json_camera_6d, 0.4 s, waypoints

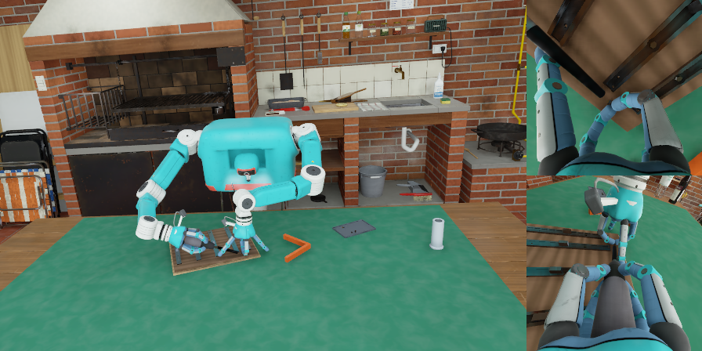R -219 251 1482, 95 29 13, -14 74 -66, 22, tips 0 -17 123, 16 0 123, 0 19 122, -19 0 123. L -72 291 1503, -2 95 31, -26 -31 91, 0, tips 0 5 111, 91 0 113, 0 -6 111, -88 0 115. Base. Camera 1543, -7 -94 -33
{"right": {"position": [-0.219, 0.251, 1.482], "rotation": [0.292, -0.602, -0.743, -0.139, 0.742, -0.656], "gripper": 0.022, "thumb": [0.000, -0.017, 0.123], "index": [0.016, 0.000, 0.123], "middle": [0.000, 0.019, 0.122], "ring": [-0.019, 0.000, 0.123]}, "left": {"position": [-0.072, 0.291, 1.503], "rotation": [-0.965, 0.067, -0.255, -0.263, -0.307, 0.914], "gripper": 0.000, "thumb": [0.000, 0.005, 0.111], "index": [0.091, 0.000, 0.113], "middle": [0.000, -0.006, 0.111], "ring": [-0.088, 0.000, 0.115]}, "base": [0.000, 0.000, 0.000]}

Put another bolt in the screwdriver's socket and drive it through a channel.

{"right": {"position": [-0.213, 0.250, 1.484], "rotation": [0.292, -0.602, -0.743, -0.139, 0.742, -0.656], "gripper": 0.008, "thumb": [0.001, 0.005, 0.110], "index": [-0.015, -0.003, 0.102], "middle": [0.006, -0.009, 0.105], "ring": [0.008, -0.003, 0.107]}, "left": {"position": [-0.072, 0.292, 1.504], "rotation": [-0.965, 0.067, -0.255, -0.263, -0.307, 0.915], "gripper": 0.000, "thumb": [0.000, 0.002, 0.109], "index": [0.090, 0.000, 0.113], "middle": [0.000, -0.003, 0.109], "ring": [-0.091, 0.000, 0.113]}, "base": [0.000, 0.000, 0.000]}
